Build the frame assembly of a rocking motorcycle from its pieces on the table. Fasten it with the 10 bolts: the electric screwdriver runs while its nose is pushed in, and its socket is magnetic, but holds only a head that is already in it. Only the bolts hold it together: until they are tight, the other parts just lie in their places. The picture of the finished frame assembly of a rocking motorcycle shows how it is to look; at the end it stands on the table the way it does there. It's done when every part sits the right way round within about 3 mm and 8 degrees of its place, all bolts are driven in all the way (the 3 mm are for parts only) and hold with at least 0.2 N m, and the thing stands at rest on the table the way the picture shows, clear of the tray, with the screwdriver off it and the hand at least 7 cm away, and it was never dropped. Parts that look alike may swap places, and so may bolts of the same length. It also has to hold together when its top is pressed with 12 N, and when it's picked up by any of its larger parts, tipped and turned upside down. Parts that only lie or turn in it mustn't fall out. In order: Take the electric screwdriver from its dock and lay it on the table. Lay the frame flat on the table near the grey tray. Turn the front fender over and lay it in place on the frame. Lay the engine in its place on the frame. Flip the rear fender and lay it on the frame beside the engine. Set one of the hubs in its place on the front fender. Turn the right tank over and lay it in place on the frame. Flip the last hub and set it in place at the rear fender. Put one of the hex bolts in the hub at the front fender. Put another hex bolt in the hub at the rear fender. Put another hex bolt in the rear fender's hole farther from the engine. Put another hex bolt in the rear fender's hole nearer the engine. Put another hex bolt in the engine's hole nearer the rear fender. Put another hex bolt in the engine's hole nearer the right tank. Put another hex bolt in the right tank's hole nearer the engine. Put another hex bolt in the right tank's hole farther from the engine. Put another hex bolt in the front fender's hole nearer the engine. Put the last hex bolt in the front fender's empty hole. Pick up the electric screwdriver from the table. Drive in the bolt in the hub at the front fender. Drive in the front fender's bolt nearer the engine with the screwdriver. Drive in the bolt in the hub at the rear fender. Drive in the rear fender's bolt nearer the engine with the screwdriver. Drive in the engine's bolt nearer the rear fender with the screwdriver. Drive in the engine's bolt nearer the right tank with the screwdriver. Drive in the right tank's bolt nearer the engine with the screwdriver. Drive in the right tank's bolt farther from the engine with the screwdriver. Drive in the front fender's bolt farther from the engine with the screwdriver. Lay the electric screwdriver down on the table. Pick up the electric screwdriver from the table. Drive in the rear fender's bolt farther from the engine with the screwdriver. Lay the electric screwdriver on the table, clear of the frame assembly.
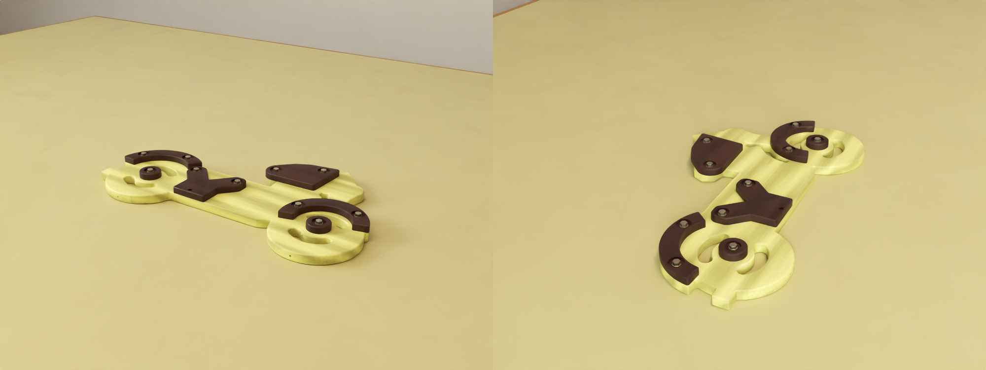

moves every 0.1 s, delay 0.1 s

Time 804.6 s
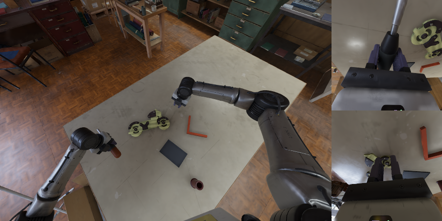C562 R517658339481598505585519451012e598597304 L426660283528596506559477577035e386633205 E484562

R466517482504494509488 L514486525499481469500
R466517483505493509500 L514487526496483469500
R466516482505493510500e489515499 L513487527495483469500
R466516482505494510500 L513487528494484468500
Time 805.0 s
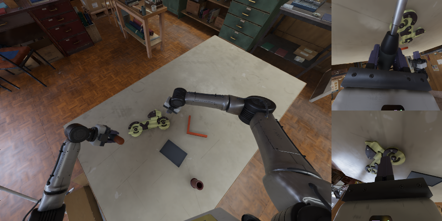C562 R504664333469595508586532460000e594603303 L432655292561578513527463589035e391637207 E484562

R467516482505494509500 L513486527493485468500
R467516482505494508500 L512485527493486468500
R468516483505494508500 L512485527492487468500
R473515486505495508500 L513485526490490468500
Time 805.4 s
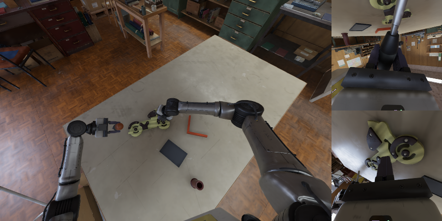C562 R490671325456589512584545471000e588609302 L438649304587543523490470595035e401644213 E484562

R479514489504496506500 L512485524489493468500
R485514493503497504500 L510487521490496471500
R491516497 L508491517492498476500
R496514499501499501500 L505498511495499485500
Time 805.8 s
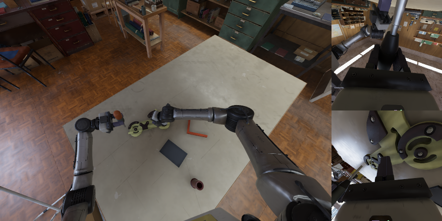C562 R482677321449585514582553478000e582616300 L443643313596506528473494596035e413647221 E484562

R499510500 L502505505
R500505501 L500506501
L500503500500500500500
hold
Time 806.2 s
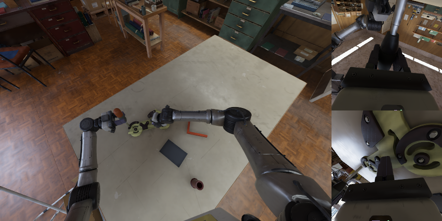C562 R481681321448584514582554479000e581618299 L443645315596498528472499596035e416648224 E484562

R500500500
hold
hold
L500499500
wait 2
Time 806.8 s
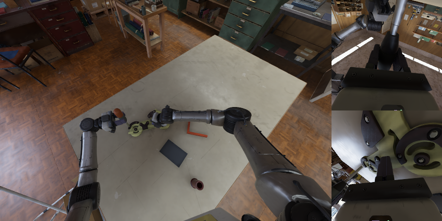C562 R481681321448584514582554479000e581618299 L444645315596498528472499596035e417648223 E484562

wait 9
R500501501
R500504502
R500507501500501501500
R500508500
R500507499
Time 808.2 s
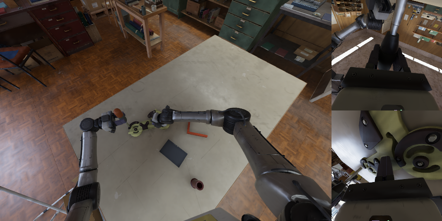C562 R481683322447584514581555478000e581619298 L444645315596498528472499596035e417648223 E484562

R500508500
R501510499
R501512499
R501513499
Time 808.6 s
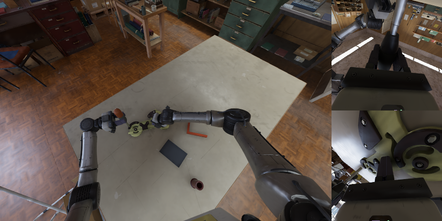C562 R481683321447583515580555478000e581620298 L444645315596498528472499596035e417648223 E484562

hold
hold
hold
hold
hold
R501513499500500498500
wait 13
L499501500
L499502501500500499500
